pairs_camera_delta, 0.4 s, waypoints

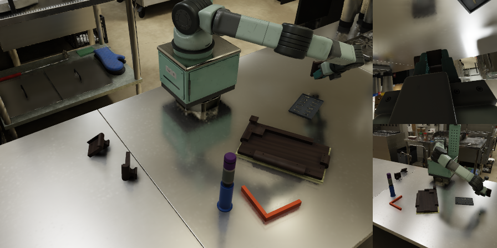R 572 -210 1476, -15 15 98, -97 18 -18, 28. Camera 882, 0 -76 -65

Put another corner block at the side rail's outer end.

position x=-10 y=+23 z=-59 rotation rx=-12.9 ry=-13.1 rz=-19.0 grip=-28
